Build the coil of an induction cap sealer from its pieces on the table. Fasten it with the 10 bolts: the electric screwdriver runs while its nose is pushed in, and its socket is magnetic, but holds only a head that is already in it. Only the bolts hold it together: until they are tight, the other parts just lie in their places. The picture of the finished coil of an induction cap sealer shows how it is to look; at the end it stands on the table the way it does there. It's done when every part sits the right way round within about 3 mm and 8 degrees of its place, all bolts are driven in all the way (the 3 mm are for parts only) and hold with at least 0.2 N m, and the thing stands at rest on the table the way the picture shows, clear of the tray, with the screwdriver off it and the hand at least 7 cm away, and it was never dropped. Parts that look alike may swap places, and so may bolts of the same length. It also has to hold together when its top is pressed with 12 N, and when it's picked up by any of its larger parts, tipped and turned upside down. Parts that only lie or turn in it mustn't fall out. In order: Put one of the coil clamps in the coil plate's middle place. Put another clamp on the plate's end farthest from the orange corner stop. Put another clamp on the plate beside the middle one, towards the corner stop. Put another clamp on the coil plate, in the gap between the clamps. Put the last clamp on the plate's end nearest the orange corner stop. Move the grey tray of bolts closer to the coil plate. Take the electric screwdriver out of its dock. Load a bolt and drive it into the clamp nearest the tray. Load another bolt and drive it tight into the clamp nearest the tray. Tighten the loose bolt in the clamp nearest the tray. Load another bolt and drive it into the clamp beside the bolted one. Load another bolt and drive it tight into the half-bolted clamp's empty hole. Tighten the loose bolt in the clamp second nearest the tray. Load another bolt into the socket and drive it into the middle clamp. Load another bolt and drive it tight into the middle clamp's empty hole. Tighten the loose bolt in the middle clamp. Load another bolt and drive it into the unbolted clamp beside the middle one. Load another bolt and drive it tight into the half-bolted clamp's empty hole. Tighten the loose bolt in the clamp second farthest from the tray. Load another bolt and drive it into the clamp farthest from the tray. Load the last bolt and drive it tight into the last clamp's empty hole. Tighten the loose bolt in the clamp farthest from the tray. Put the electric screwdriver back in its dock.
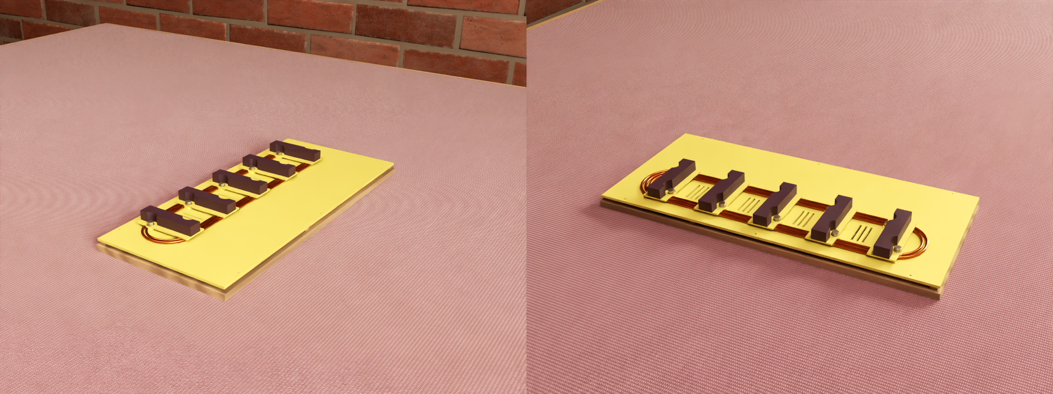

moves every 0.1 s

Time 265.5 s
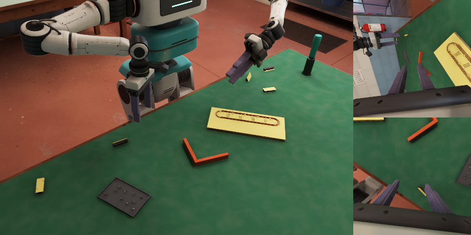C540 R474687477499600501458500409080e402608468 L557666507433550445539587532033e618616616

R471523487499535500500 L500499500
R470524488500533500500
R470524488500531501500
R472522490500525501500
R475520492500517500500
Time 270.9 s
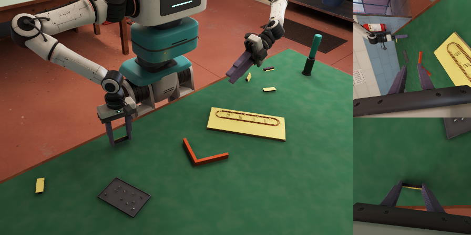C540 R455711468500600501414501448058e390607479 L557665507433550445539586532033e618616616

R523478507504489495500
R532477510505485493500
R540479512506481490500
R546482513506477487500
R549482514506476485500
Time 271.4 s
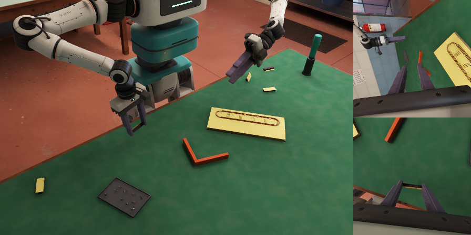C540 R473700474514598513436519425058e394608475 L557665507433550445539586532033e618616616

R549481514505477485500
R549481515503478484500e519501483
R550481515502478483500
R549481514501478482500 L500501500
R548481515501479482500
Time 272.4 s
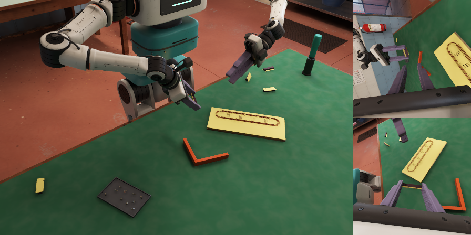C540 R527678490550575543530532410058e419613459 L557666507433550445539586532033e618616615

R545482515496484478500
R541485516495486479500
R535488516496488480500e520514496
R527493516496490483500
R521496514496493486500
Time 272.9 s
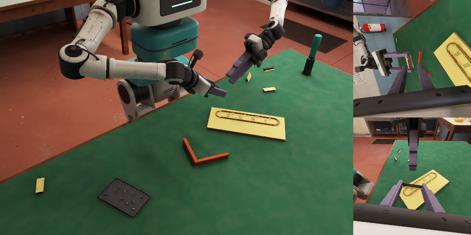C540 R548670499563557553560508421058e431621456 L557666507433550445539586532033e618616616

R514498511498496490500
R508500506499498495500
R503500502499499498500
hold
R500500500
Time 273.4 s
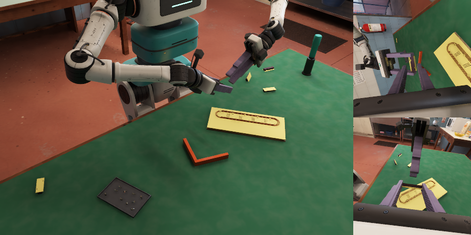C540 R552670502566552555564500423058e434624457 L557665507433550445539586532033e618616616

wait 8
L500500499
L498501498
L496503497500499499500
L495505496501499499500
L494506495501499499500
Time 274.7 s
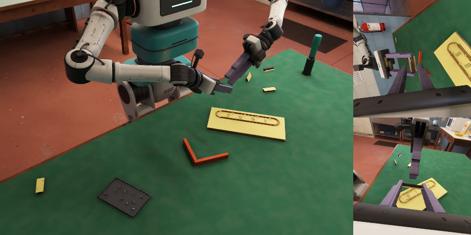C540 R552670502566552555564500423058e434624456 L555667505434551445539586533033e618616614

L493507493
L492506493500500499500
L494506495
L496504496
L497503498
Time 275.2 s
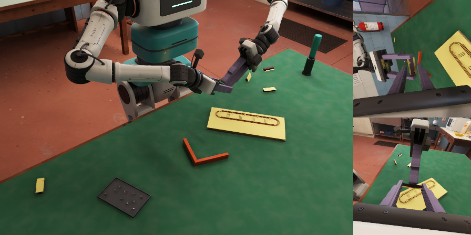C540 R552670502566552555564500423058e434624456 L552670502435552445540585533033e618617609

hold
hold
L500500499501500500468
hold
hold
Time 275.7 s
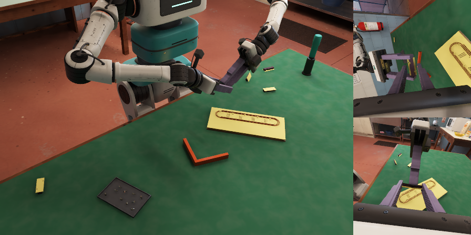C540 R552670502566552555564500423058e434624457 L551670502435553445540585534033e618617608

hold
hold
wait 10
R500500500500500500522
hold
hold
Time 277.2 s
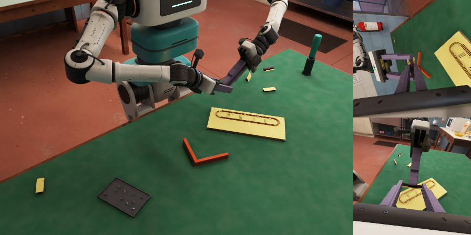C540 R552670502566552555564500423062e434624456 L551670502435553445540585534012e618617608

hold
hold
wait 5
R499499499
R496497497
R492494494
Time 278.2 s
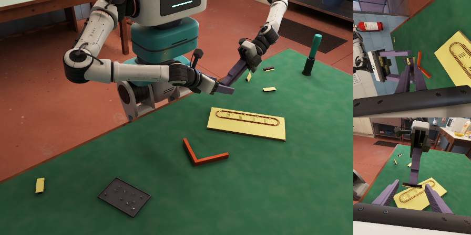C540 R551669502566552555564500423080e433624457 L551670502435553445540585534012e618617608

R486491489
R480488484500500501500
R473488479498500503500 L500501500500500499500
R468490475495499506500 L502503500500501496500
R465495472493499509500 L505508501500504491500
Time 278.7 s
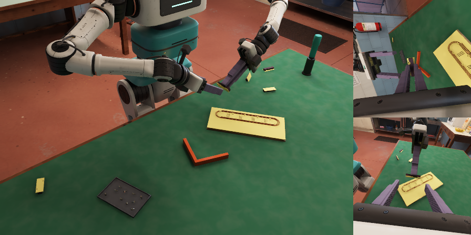C540 R537663490562559552564500423080e422618459 L552671502437555446544583533012e618616608

R463501470492500511500 L509514502501507484500e502483487
R460505468490500513500e481482506 L514520503502511478500
R458507469490500513500 L518524504504514473500
R457509471492501512500 L521527505505517470500
R456511474494502511500 L522528505506519470500
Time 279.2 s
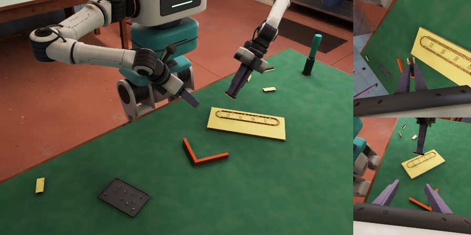C540 R515666474548578540563501422080e410611463 L561684504457583464583551520012e618606596

R455511477496503510500 L523527505508520471500
R454512479497504509500 L523526506510521473500
R454513480497504508500 L522526507511522475500
R454513481497503507500 L522526508511521478500e483492461
R454513480497504508500e481493517 L523526506510517483500
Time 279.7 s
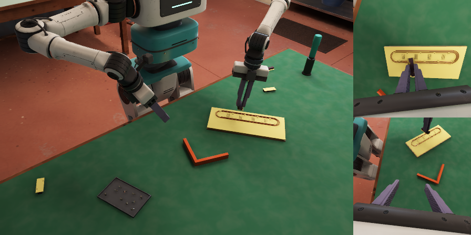C540 R490673463538587532557505418080e397608472 L574698508492599493599507488012e611600575

R455514479497504508500 L523525504508513488500
R456515479497504508500 L520522503505508493500
R455515479497504508500 L515518503503503497500
R456513478496504507500 L508510500
R455513478496504507500 L502505500
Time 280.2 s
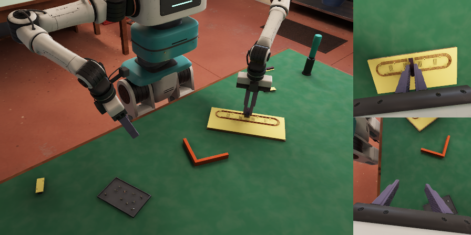C540 R466681451528593524549507413080e389604480 L582707509500600501598500478012e608603568

R455513479496504508500 L501501500
R455513479496505508500
R455512479496505507500e493500510
R454513479496504507500
R453514479496504507500
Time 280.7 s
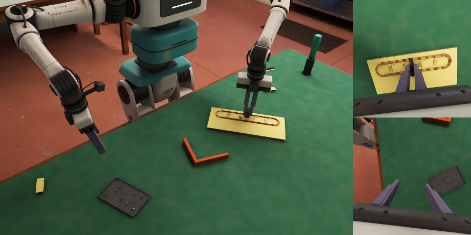C540 R441688439517597515541507409080e385603486 L582707509500600500598500479012e608604569

R453513479496505507500
R454513480496505507500
R454512480495505507500
R455511478495505506500
R456510478495504506500
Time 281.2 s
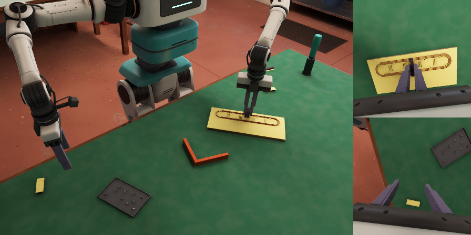C540 R415694427507600506531504405080e383601488 L582707509500600500598500479012e608604569

R456513479496504506500
R458515481496504505500
R465516483497503504500
R473514486497502503500
R481512491
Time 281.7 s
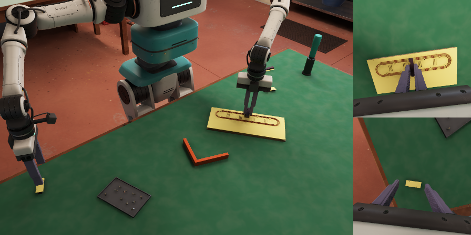C540 R397702418500600501526500403080e386603485 L582707509500600500598500479012e608604569

R489508494499500501500
R495504497
hold
hold
hold
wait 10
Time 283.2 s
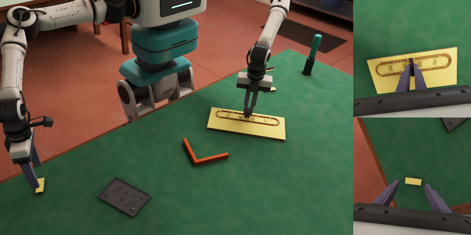C540 R395704417500600500526500403080e386604484 L582707509500600500598500479012e608604569

L500502499
L500503499
L500504499
L500505498
L500506498
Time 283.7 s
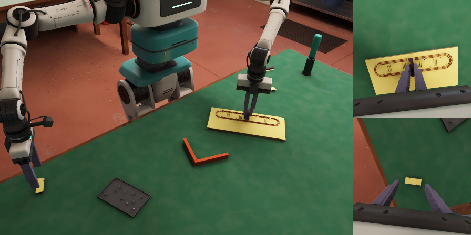C540 R395704417500600500526500403080e386604484 L582709508500600500598500479012e608605568

L501507499
L501506500
L500504500
L499502500
hold
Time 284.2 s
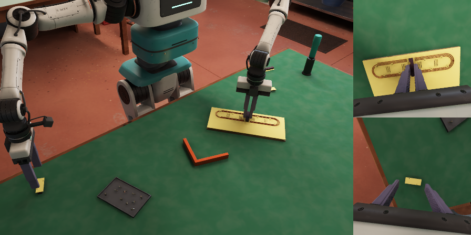C540 R395704417500600500526500403080e386604484 L582712508500600500598500479012e608606567

L500501500
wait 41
L500500500500500500518
hold
hold
hold
hold
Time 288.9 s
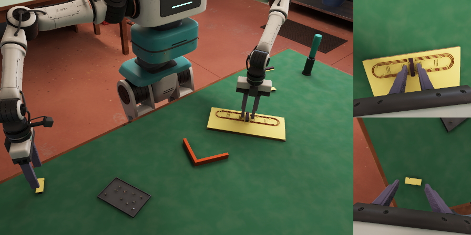C540 R395704417500600500526500403080e386604484 L582712508500600500598500479030e608606567

hold
R500502500 L500498500
R501505499 L500494500
R501509499 L499489500499499501500
R501513498 L497484500497498503500
R500515499 L495479501494495507505
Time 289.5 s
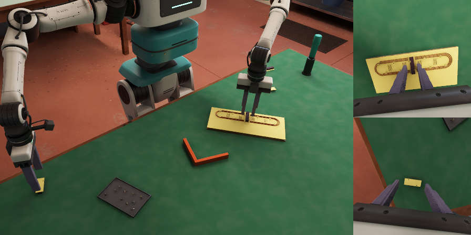C540 R395708417500600500526500403080e388605482 L582707508498600498598501480030e609604570

R500516500 L493475502491491513500
R500515500 L490474503488487520500
R501512499 L487475504486484526500
R501508499500500500460 L485475505485482531505
R500505500500500500460 L485473505486482534505
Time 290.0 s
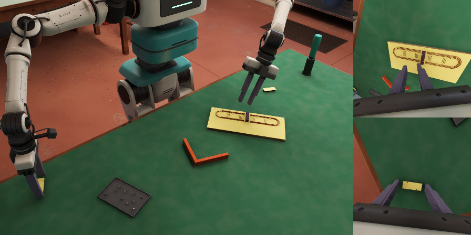C540 R395715416500600500526500403080e390608479 L575693510464589471593538501035e618608597

R499502500500500500460 L486472505487484535497
R500501500500500500460 L486471506489486536500
R500501500500500501460 L487471506491488537500
R500500500500500500490 L488472505492490537500
R500500500500500500490 L487474502492492535500
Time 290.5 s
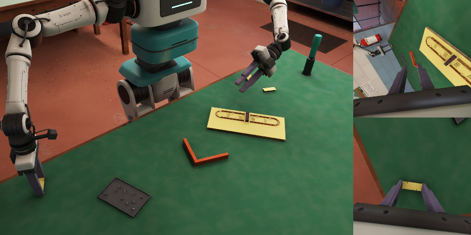C540 R395715416499600500526500403058e390608479 L569679513432549445554584508032e616622622

R500501500500500500490 L484478497493495532500
L482484492495497527500e494525494
L482490488496498521500
L485495488497499514500
L489498491498500509500
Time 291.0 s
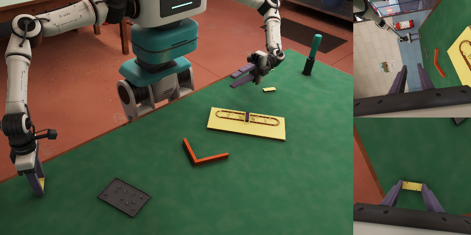C540 R395715416500600500526500403058e390608479 L559670509423505436505600501032e612635620

L493499495499500505500
L497500498500500502500
hold
hold
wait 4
R500499500
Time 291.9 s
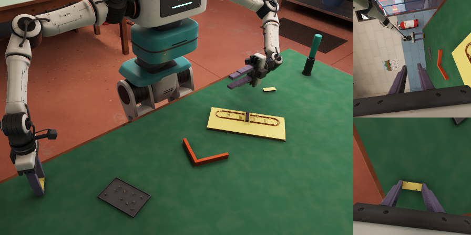C540 R395715416500600500526500403058e390608479 L558670507423500436500600500032e612637618

R500496499
R501492500
R504486502501500499500
R510483505502499498500
R518483509503498496500
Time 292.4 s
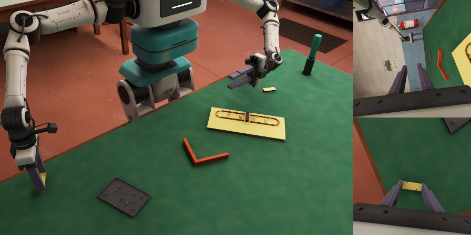C540 R398709418502600502527501404058e388606481 L558670507423500436500600500032e612637618

R527485514504498495500
R536487519506498493500
R542488523507497491500
R545488524508497490500
R546489523508497489500
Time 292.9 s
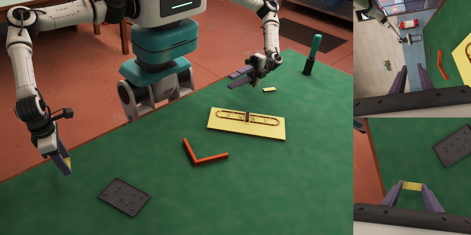C540 R417702428514598512532507405058e386603484 L558670507423500436500600500032e612637618

R547490524508497489500
R547490525507497490500
R545491524507497490500
R544491524507497489500
R545491524507497489500
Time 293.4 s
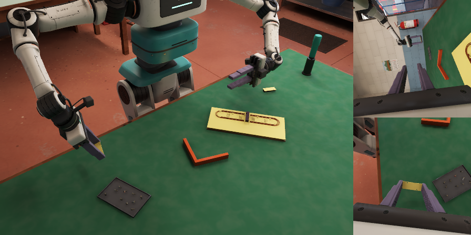C540 R444697443533590528540513409058e387604483 L558670507423500436500600500032e612637618

R545490524507497489500
R544489524506497489500
R543489524506497489500
R543489524506497490500
R544489523506497490500
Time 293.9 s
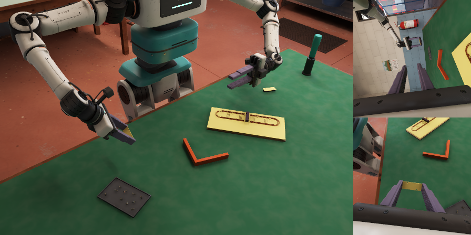C540 R468691456547579540548515414058e390606480 L558670507423500436500600500032e612637618

R545489523506498489500
R544489523507498489500
R544489523506498489500
R544488523506498489500
R544487523505498488500e513506488
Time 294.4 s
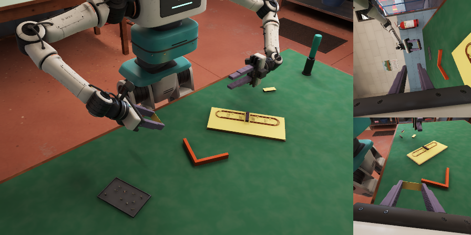C540 R492684469560562551555515418058e395611474 L558670507423500436500600500032e612637618

R544487523505498488500
R544487523505499489500
R543488523506499489500
R543488522506499489500
R543488521505499489500e521514487
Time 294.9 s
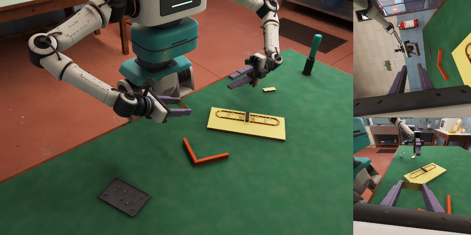C540 R516678481569543558560511421058e404618468 L558670507423500436500600500032e611637618

R543488521505499488500
R544487521505499488500
R543488521505500489500
R541489522505500488500
R538490521506500487500
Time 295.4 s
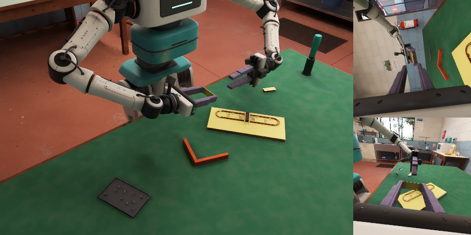C540 R539671494575521563563505423058e418629462 L558670507423501436500600500032e612637618

R533492520506500487500e525526500
R526494517505500488500
R519496514504500490500
R512498510503500493500
R506499506502500496500
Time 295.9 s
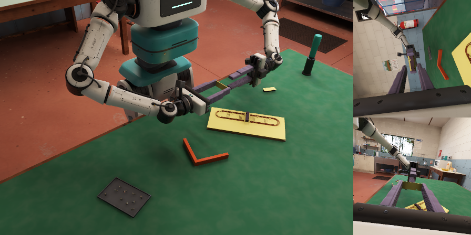C540 R550669501577502564564500423058e429641464 L558670507423500436500600500032e611637618

R502499503
hold
hold
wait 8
L499500499
L497500498
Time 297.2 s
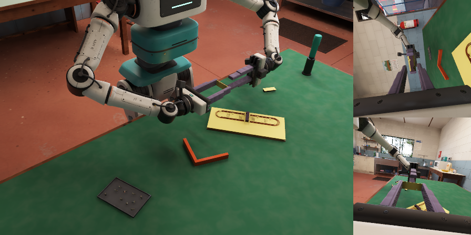C540 R551669502577501564564500423058e429642464 L557670507423500436500600500032e611637618

L494500496
L491500494
L489499493501501499500
L489499493
L490499493
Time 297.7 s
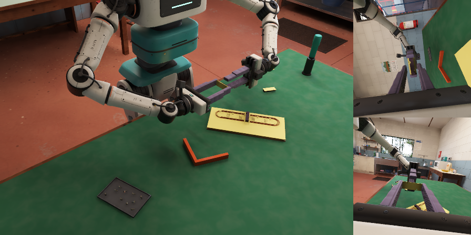C540 R551669502577501564564500423058e429642464 L552670504423502437501600501032e611638615

L492500494
L494500496
L496500497
L498500498
hold
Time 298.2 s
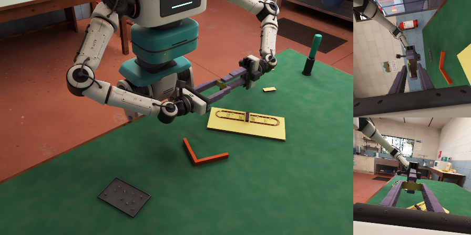C540 R551669502577501564564500423058e429642464 L550670502423502437501600501032e611639613

hold
L500500500500500500468
hold
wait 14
R500500500500500500522
hold
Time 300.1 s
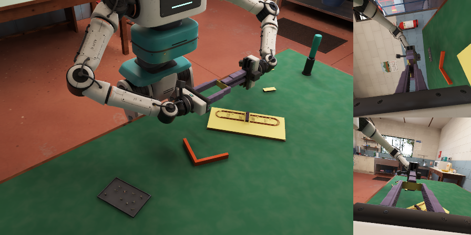C540 R551668502577501564564500423058e429642464 L550670502423502437501600501012e611639613

hold
hold
hold
hold
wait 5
R496501497
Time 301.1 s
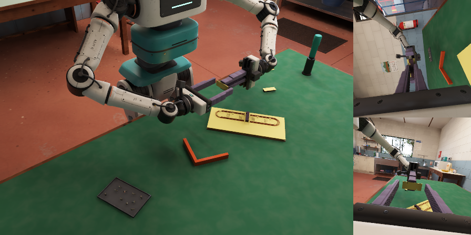C540 R551668502577501564564500423080e429642464 L550670502423502437501600501012e611639613

R491501493
R484501488
R478501483500500501500
R472501478498500503500 L501501500500500499500
R468502474495500505500 L503503500500500496500
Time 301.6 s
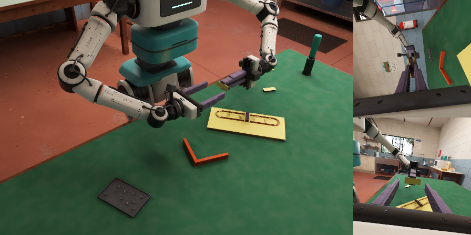C540 R541669494577503564564500423080e422638465 L550670502423502437502600501012e611639613

R464503471493500508500 L508507499501500490500
R462504471492500511500 L514511499503501484500
R465503472493500514500 L521516499504502476500
R470501475496501516460 L527520498505504470500
R478497482502504518460 L532523498507506467500
